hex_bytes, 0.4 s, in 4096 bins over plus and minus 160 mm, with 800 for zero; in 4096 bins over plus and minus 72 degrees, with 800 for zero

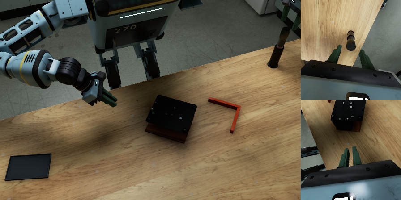R -145 905 754, 64 77 0, 1 0 -100, 12. L 553 787 1067, 1 100 1, -42 0 91, 56. Camera 1022, -1 77 64, 100 1 0

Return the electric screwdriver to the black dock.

done
